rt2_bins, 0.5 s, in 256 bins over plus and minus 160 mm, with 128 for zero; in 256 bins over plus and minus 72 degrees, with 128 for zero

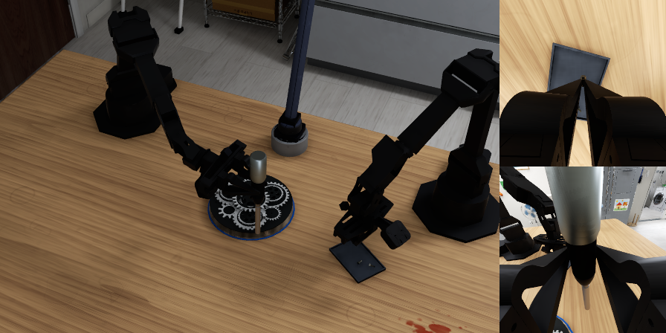R 391 82 223, 11 97 -20, 99 -11 0, 30. L 295 285 39, -7 -6 -100, -91 42 3, 2. Camera 1323 502 1231, -66 -31 -68, -41 91 -1

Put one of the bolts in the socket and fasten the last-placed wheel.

0 128 128 128 128 128 128 159 129 128 132 128 128 128 255
